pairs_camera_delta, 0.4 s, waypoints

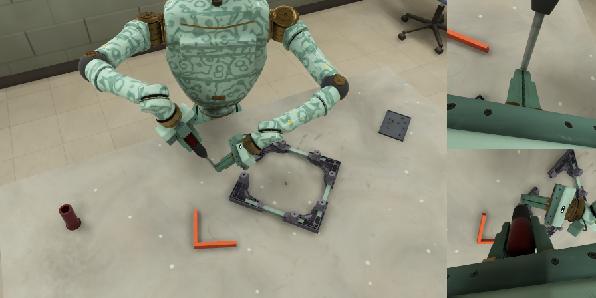R -91 -19 1135, 41 52 74, 71 -69 9, 32. L -15 60 1258, -77 54 32, -24 -73 64, 1. Base. Camera 1086, 0 -66 -75

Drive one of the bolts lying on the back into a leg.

R: position x=+0 y=-1 z=+0 rotation rx=+10.7 ry=+14.4 rz=+20.9 grip=-32 | L: position x=+0 y=+0 z=+0 grip=-1 | base forward=+0 left=+0 turn_left=+0.0
